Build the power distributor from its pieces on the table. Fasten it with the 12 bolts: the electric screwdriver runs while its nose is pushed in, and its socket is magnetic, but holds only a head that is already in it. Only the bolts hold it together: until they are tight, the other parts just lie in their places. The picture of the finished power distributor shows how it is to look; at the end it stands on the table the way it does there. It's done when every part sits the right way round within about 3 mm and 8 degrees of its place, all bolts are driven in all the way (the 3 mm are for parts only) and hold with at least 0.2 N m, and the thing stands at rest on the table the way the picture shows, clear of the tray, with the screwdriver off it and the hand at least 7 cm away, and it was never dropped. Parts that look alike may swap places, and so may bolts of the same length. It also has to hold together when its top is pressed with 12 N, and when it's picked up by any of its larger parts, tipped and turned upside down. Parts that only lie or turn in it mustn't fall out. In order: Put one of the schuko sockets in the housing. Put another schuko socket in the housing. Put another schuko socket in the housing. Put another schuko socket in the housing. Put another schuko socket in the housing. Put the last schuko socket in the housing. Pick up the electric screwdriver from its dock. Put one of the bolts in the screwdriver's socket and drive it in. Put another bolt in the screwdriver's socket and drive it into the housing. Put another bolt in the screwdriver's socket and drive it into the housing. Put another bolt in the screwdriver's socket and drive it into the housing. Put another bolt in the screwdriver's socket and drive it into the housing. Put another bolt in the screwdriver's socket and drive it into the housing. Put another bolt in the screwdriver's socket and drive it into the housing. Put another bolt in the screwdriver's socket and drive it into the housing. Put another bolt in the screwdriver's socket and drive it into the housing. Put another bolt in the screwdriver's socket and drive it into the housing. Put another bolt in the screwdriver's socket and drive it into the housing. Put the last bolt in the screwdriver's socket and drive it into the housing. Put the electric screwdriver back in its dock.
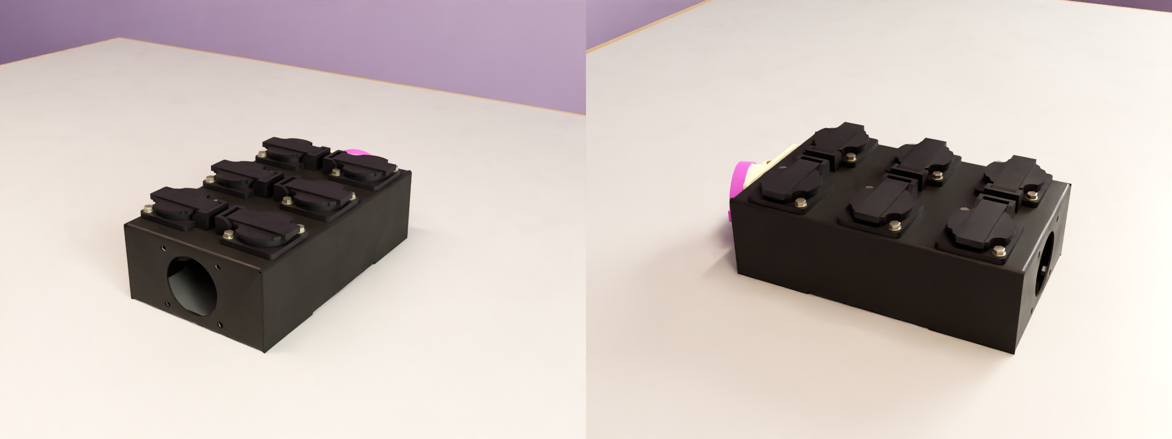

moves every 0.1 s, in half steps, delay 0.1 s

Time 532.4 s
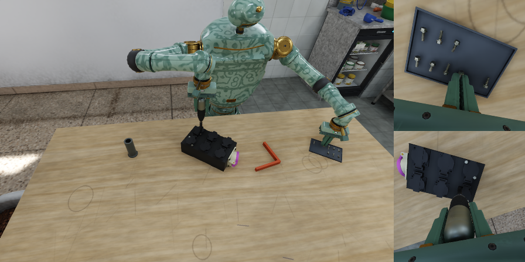C546 R508644417501600499400501506034e443601447 L668698414501600497407502537003e678655484

R501508502
R501508502
R500512500
hold
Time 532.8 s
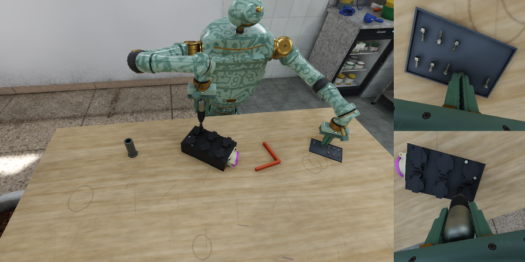C546 R508646417501600499400501507034e443601447 L668698414501600497407502537003e678656484

R500506500
hold
R498506501
R498508501
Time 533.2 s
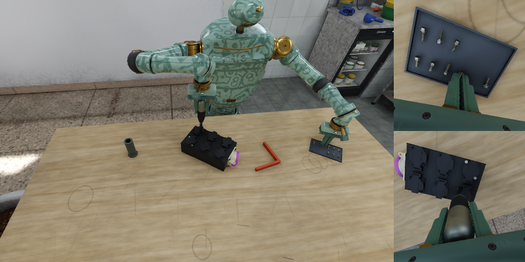C546 R508646417501600499400501507034e443602447 L668698414501600497407502537003e678656484

hold
R500508500
hold
hold
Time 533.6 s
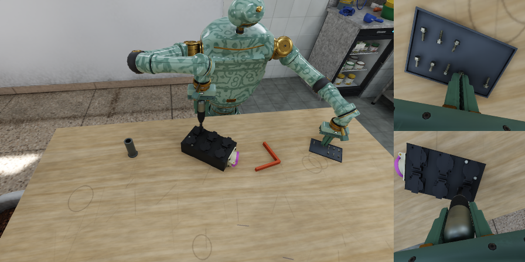C546 R508647417501600499400501507034e443602447 L668698414501600497407502537003e678656484

R500508500
hold
hold
R498508501
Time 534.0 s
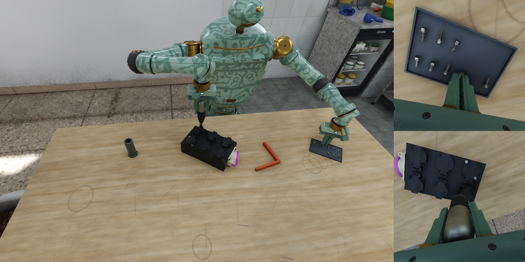C546 R508647417501600499400501506034e443602447 L668698414501600497407502537003e678656484

hold
hold
R500508500
hold
